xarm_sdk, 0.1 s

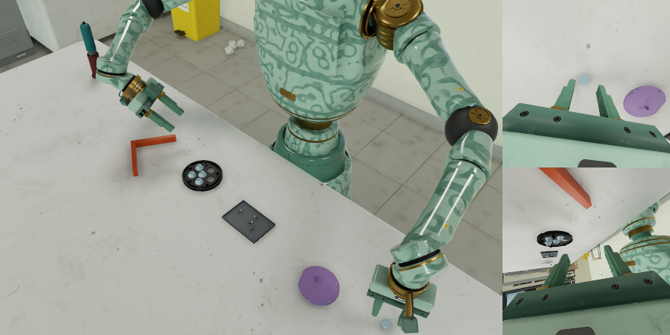R 444 -171 862, -38 67 -64, -87 -50 0, 64. L 502 569 807, 0 -1 -100, 34 -94 1, 41. Camera 989 649 1630, -51 -49 -71, -69 72 0
right.set_servo_cartesian([444.1, -171.2, 861.7, -179.8, 50.2, -60.0])
right.set_gripper_position(498)
left.set_servo_cartesian([501.6, 568.6, 807.0, 179.5, 0.2, 19.6])
left.set_gripper_position(313)

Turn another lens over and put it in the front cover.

right.set_servo_cartesian([444.1, -171.4, 861.6, -179.7, 50.1, -60.0])
left.set_servo_cartesian([502.2, 568.6, 805.4, 179.5, 0.3, 19.6])
